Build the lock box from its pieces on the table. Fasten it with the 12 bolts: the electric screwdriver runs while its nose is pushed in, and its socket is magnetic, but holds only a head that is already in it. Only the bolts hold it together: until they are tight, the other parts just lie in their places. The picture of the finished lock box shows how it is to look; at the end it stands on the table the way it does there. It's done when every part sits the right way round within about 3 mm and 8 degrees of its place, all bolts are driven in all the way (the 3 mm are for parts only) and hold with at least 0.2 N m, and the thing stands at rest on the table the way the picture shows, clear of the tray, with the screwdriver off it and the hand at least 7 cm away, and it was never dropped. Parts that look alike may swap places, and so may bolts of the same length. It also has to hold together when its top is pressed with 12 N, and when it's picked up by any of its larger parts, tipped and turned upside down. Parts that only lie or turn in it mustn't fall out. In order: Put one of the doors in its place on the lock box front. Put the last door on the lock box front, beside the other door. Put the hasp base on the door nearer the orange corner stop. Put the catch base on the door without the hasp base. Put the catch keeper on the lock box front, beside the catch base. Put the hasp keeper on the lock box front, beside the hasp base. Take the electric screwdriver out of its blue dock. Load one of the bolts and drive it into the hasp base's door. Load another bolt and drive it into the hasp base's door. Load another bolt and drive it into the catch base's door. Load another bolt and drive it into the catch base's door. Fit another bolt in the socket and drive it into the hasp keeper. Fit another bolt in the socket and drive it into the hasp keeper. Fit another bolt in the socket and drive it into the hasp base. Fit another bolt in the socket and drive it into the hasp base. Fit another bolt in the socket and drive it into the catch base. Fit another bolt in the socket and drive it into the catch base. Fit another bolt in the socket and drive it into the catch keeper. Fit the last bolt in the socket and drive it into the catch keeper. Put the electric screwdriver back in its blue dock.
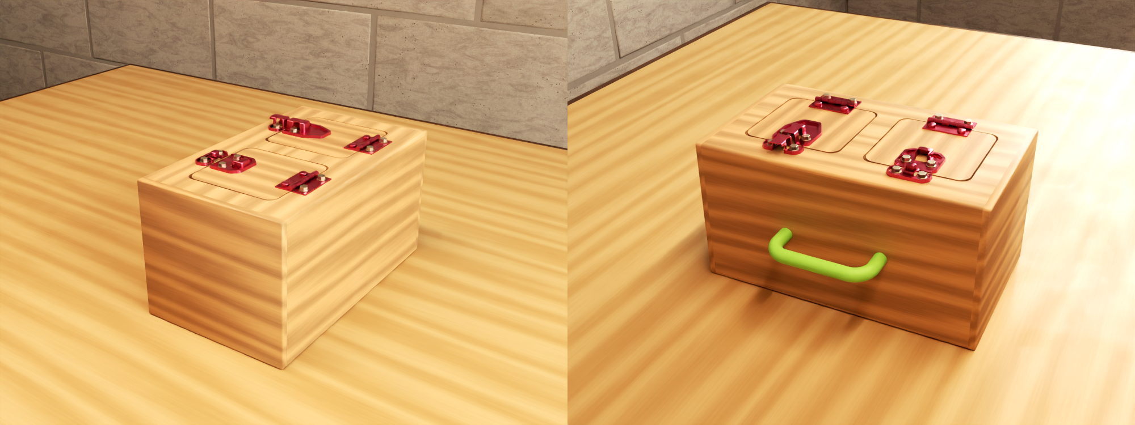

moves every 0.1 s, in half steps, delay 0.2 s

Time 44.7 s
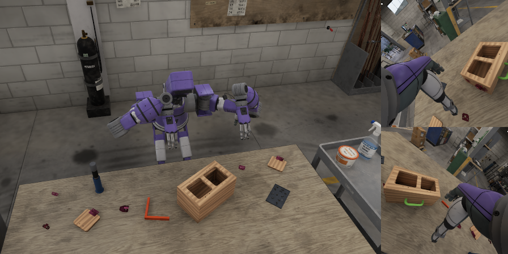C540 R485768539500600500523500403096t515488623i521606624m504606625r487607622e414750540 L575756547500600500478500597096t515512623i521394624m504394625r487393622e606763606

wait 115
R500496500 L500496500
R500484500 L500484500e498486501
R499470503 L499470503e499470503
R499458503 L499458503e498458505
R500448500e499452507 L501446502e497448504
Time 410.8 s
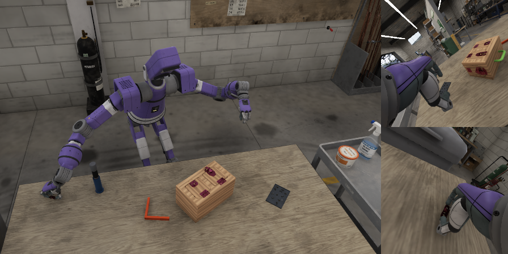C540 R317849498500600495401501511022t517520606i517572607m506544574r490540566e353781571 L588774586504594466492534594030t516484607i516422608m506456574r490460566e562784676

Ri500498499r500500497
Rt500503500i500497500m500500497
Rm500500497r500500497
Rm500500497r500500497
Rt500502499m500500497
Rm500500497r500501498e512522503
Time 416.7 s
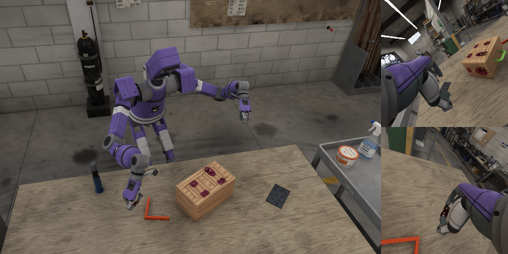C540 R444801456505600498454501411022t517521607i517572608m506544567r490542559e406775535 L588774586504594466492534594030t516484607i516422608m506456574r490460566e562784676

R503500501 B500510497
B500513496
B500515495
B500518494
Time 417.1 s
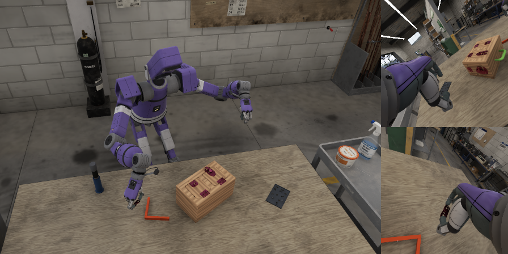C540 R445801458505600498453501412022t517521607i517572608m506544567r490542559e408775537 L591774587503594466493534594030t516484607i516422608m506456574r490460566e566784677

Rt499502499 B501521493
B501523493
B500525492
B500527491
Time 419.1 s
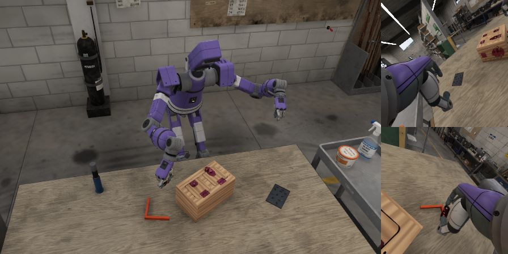C540 R481801491505600498440501420022t516521607i517572608m506544567r490542559e456775574 L644774594498594466508534594030t516484607i516422608m506456574r490460566e634784688

B500536489
B501535489
B501534489
B501533489
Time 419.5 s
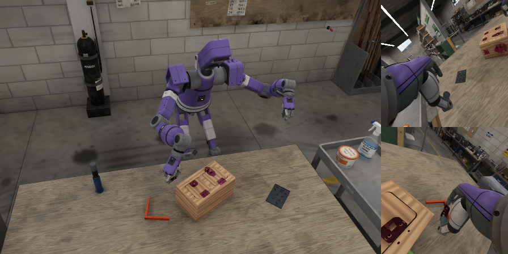C540 R489801497505600497437501422022t516521607i517572608m506544567r490542559e468775581 L656773595497594466511534593030t516484607i516422608m506456574r490460566e649784689

B501531490
B500529491
B500527492
B500524492
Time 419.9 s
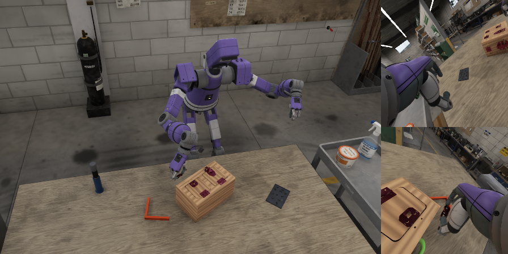C540 R497801502505600497435501424022t516521607i517572608m506544567r490542559e478775587 L667774595496594466514534593030t516484607i516422608m506456574r490460566e663784689

B501522493
B501519494
B500518495
B500515495
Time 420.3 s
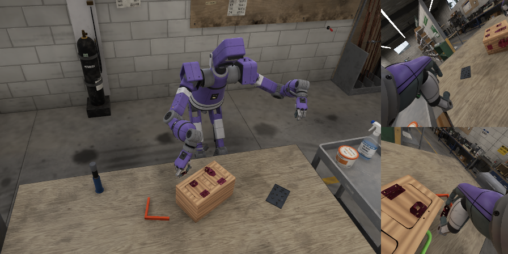C540 R502801506505600497433501426022t516521607i517572608m506544567r490542559e485775591 L674774595495594466516534593030t516484607i516422608m506456574r490460566e672784689

B500512496
B500509497
B500506498
hold
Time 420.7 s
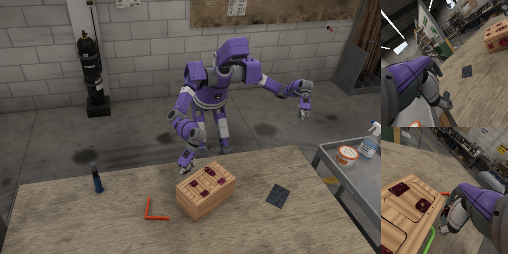C540 R506801508504600497432501426022t516521607i517572608m506544567r490542559e489775594 L678774595495594466517534592030t516484607i516422608m506456574r490460566e677784689

hold
hold
hold
hold
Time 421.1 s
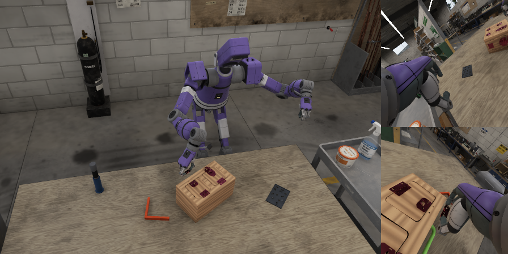C540 R506801508505600497432501427022t516521607i517572608m506544567r490542559e490775594 L679774595495594466517534592030t516484607i516422608m506456574r490460566e678784689

hold
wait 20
R503504496
R507510490
R514518482
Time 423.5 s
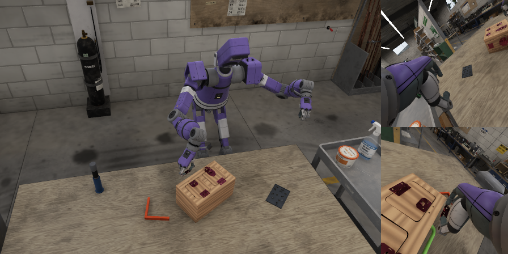C540 R506801508505600497432501427022t516521607i517572608m506544567r490542559e490775594 L679774595495594466517534592030t516484607i516422608m506456574r490460566e678784689

R518524476497500499500
R518526476
R516524482
R510520489
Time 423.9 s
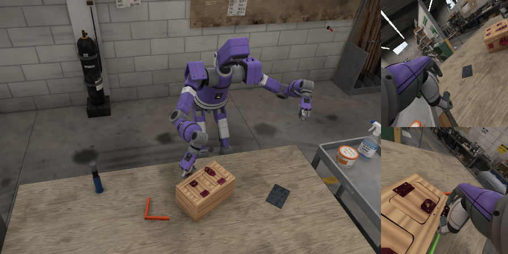C540 R509805504505600496432501427022t516521607i517572608m506544567r490542559e495775592 L679774595495594466517534592030t516484607i516422608m506456574r490460566e678784689

R504516494
R499514498
R500508500t500501499i500497499
Rt500501500i500499500
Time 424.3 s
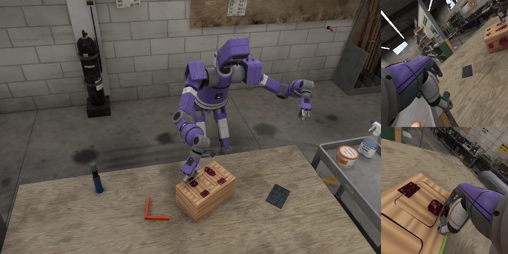C540 R511809502505600496432501427022t516521607i517572608m506544567r490542559e497776592 L679774595495594466517534592030t516484607i516422608m506456574r490460566e678784689

Rt500499500i500501500
R500502500
Rt500497500i500502500
Rt499495500i499506500m500500503r500499503
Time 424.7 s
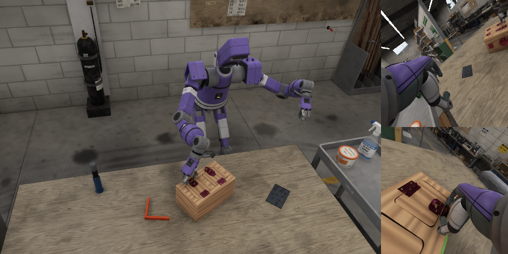C540 R511810502505600496432500427022t516521607i517572608m506544567r490542559e497776592 L679774595495594466517534592030t516484607i516422608m506456574r490460566e678784689

Rm500500505r500499505
Rt500498500m500500506r500499505
Rr500499504
Rm500500503
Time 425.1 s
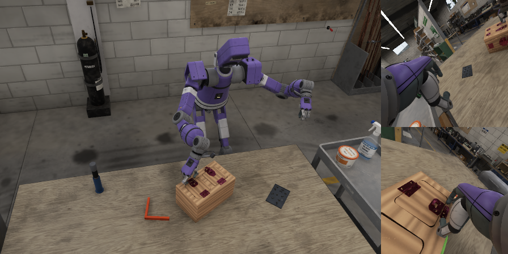C540 R511810502505600496432500427029t515516607i516577608m506544570r490541563e497776592 L679774595495594466517534592030t516484607i516422608m506456574r490460566e678784689

hold
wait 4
R500498500
R501494502
R499490503
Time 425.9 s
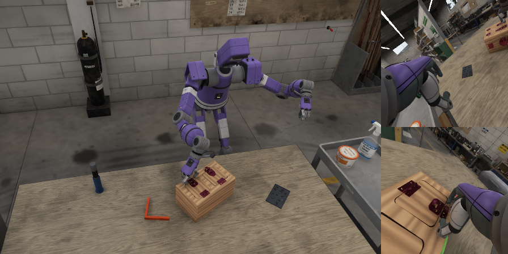C540 R511810502505600496432500427029t516516607i516578608m506544574r490540566e497776592 L679774595495594466517534592030t516484607i516422608m506456574r490460566e678784689

R497484504
R496478506
R492474512
R487474519500498500500
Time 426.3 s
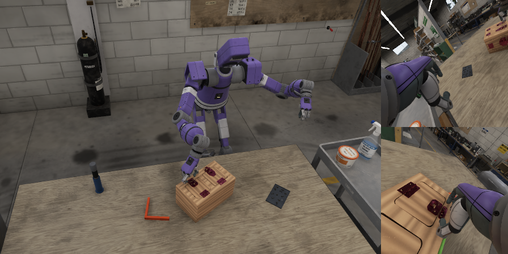C540 R510807503505600496432500427029t516516607i516578608m506544574r490540566e496776592 L679774595495594466517534592030t516484607i516422608m506456574r490460566e678784689

R485476525
R485480525
R491486518502500499500
R493492510
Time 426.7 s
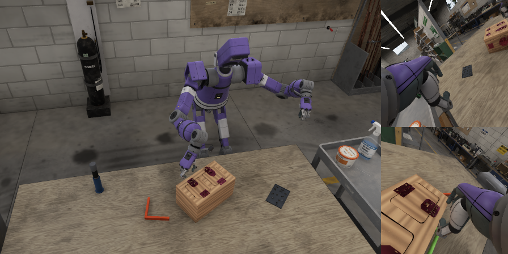C540 R507801508505600495433500426029t516516607i516578608m506544574r490540566e491776594 L679774595495594466517534592030t516484607i516422608m506456574r490460566e678784689

hold
R499500503
hold
R500500500
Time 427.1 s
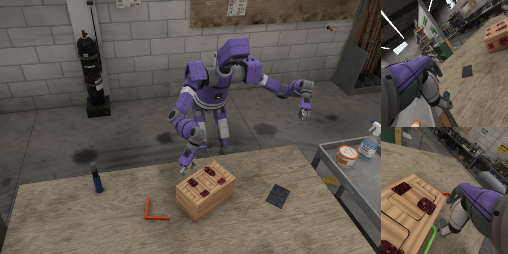C540 R507800509505600496433501426029t516516607i516578608m506544574r490540566e489776594 L679774595495594466517534592030t516484607i516422608m506456574r490460566e678784689

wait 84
Rt501500500
Rt516506503i501501499m499501504r500500502
Rt540527502i503501499m499505514r499503512
Rt550547491i504502498m498522529r498513526
Rt538562476i505502498m499537531r497526532
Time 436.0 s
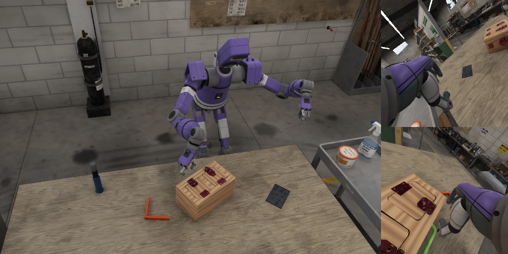C540 R507800509505600496433501426027t525519609i516578607m506544576r490540567e489776594 L679774595495594466517534592030t516484607i516422608m506456574r490460566e678784689

Rt512557469i504501498r498532525
Rt500535478i503501499r499526515
Rt493518489m500509502r500515506
Rt494507497m500504501r500507503
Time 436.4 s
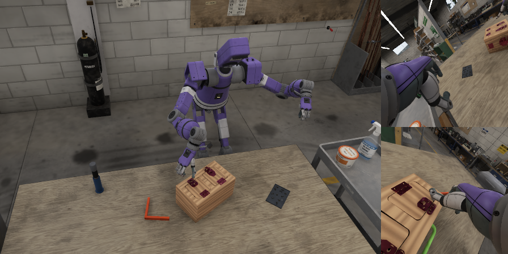C540 R507800509505600496433501426000t572584586i522580605m505579610r487568601e489776594 L679774595495594466517534592030t516484607i516422608m506456574r490460566e678784689

Rt496504498
Rt497501500
hold
hold
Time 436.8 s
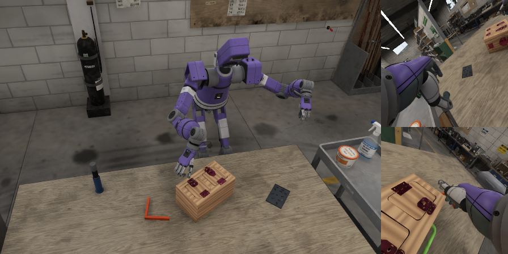C540 R507800509505600496433501426000t564596579i523581605m505584611r487578606e489776594 L679774595495594466517534592030t516484607i516422608m506456574r490460566e678784689

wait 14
Re484482499
R502500499e472466497
Re471460498
Re472458497
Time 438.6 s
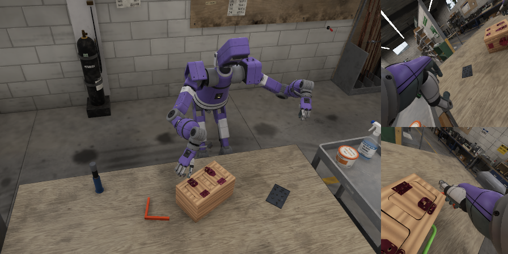C540 R507800509505600496433501426000t564596579i523581605m505584611r487578606e486773594 L679774595495594466517534592030t516484607i516422608m506456574r490460566e678784689

Re475458498
Re479460499
Re482458499
Re484456499
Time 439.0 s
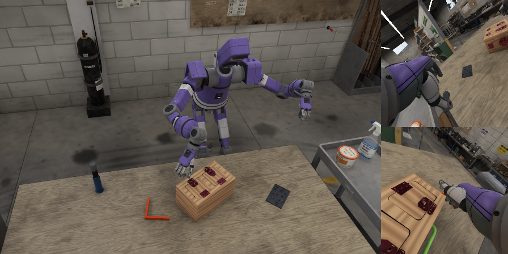C540 R507800509505600496433501426000t564596579i523581605m505584611r487578606e481764593 L679774595495594466517534592030t516484607i516422608m506456574r490460566e678784689

Re488456499
Re491458500
Re493458499
Re495458498
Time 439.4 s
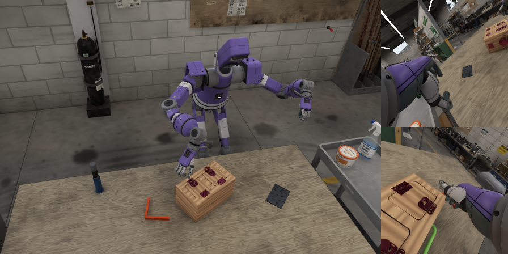C540 R507800509505600496433501426000t564596579i523581605m505584611r487578606e479754593 L679773595495594466517534592030t516484607i516422608m506456574r490460566e678783689

Re499458498
Re502458499
Re504458498
Re506464499
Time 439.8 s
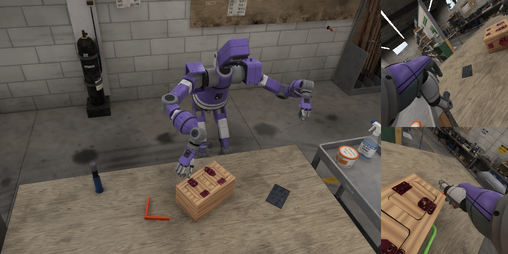C540 R507800509505600496433501426000t564596579i523581605m505584611r487578606e479745593 L679773595495594466517534592030t516484607i516422608m506456574r490460566e678784689

hold
hold
hold
hold
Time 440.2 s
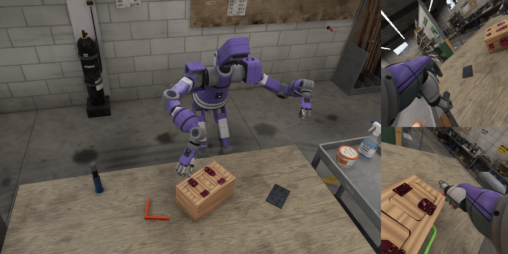C540 R507801509505600497433501426000t564596579i523581605m505584611r487578606e479741592 L679774595494594466517534592030t516484607i516422608m506456574r490460566e678783689

R498498501
hold
hold
hold
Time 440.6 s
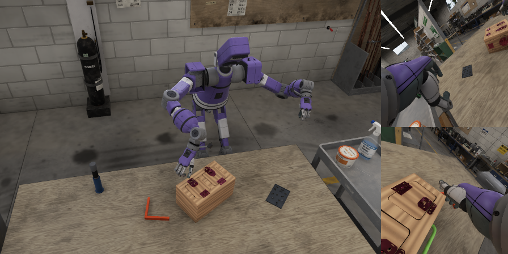C540 R507800509505600496433501426000t564596579i523581605m505584611r487578606e479741593 L679774595495594466517534592030t516484607i516422608m506456574r490460566e678783689

hold
R502498508
R501496517503496501500
R501492535506490504500
R500490553508486507500
R500486571511482510500e460482528
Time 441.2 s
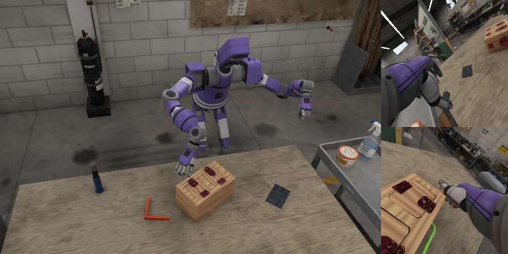C540 R507800512504600498435501424000t564596579i523581605m505584611r487578606e476740594 L679774595495594466517534592030t516484607i516422608m506456574r490460566e678783689

R501484583514480511500
R502484590515478513500
R502482594514476516500
R502482598514474516500
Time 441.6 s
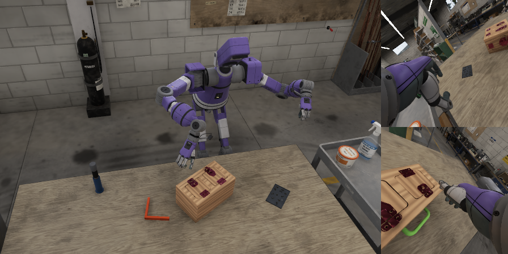C540 R507797528497600505445502416000t564596579i523581605m505584611r487578606e467737601 L679774595494594466517534592030t516484607i516422608m506456574r490460566e678783689

R500482599514474516500e467488533
R498482596515476517500 Le502502499
R493484585512476516500e474494530
R477488570513476518500
